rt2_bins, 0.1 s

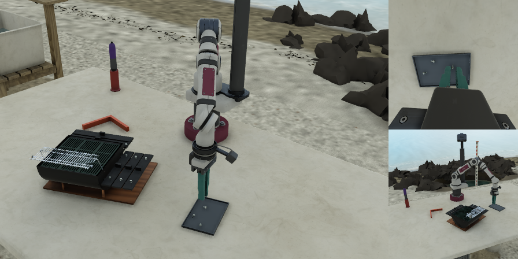R 363 274 53, -1 -1 -100, -98 -19 1, 10. Camera 1178 902 839, -68 -55 -49, -64 77 1

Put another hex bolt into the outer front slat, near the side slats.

0 128 128 128 128 128 128 222
